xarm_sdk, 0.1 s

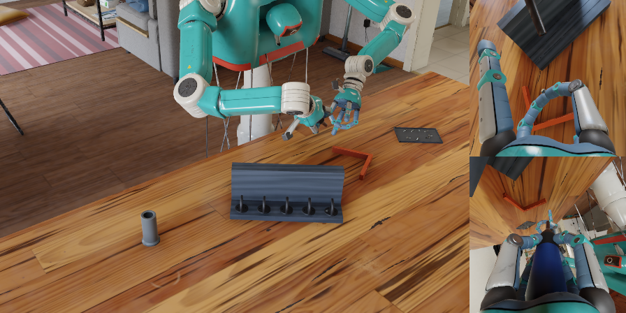R 443 -217 998, -26 75 -61, -59 38 71, 28, tips 0 -20 123, 20 0 123, 0 21 123, -22 0 122. L 412 -51 885, 25 -68 -69, -79 -55 26, 0, tips 0 4 110, 90 0 114, 0 -5 110, -86 0 117. Base. Camera 1241 -1269 1702, -62 57 -54, 68 73 0
right.set_servo_cartesian([443.3, -217.1, 998.2, 130.7, 20.0, -144.7])
right.set_gripper_position(189)
right.move_thumb(0.0, -20.3, 123.1)
right.move_index(20.0, 0.0, 122.5)
right.move_middle(0.0, 21.1, 122.8)
right.move_ring(-21.6, 0.0, 122.1)
left.set_servo_cartesian([411.5, -50.6, 885.0, 159.4, -42.2, -40.8])
left.set_gripper_position(0)
left.move_thumb(0.0, 4.3, 110.3)
left.move_index(90.2, 0.0, 113.8)
left.move_middle(0.0, -5.2, 110.4)
left.move_ring(-85.7, 0.0, 116.5)
base.move(0.0, 0.0, 0.0)

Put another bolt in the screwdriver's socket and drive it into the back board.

right.set_servo_cartesian([442.0, -215.1, 997.2, 130.7, 20.0, -144.7])
right.set_gripper_position(89)
right.move_thumb(1.0, 11.7, 101.1)
right.move_index(-22.1, -1.0, 86.5)
right.move_middle(5.0, -20.9, 87.8)
right.move_ring(16.4, -1.0, 92.2)
left.set_servo_cartesian([404.3, -81.8, 890.7, 173.3, -49.9, -61.4])
left.move_thumb(0.0, 3.6, 109.3)
left.move_index(89.8, 0.0, 114.0)
left.move_middle(0.0, -1.9, 107.7)
left.move_ring(-85.6, 0.0, 116.6)
base.move(0.1, 0.0, 0.0)
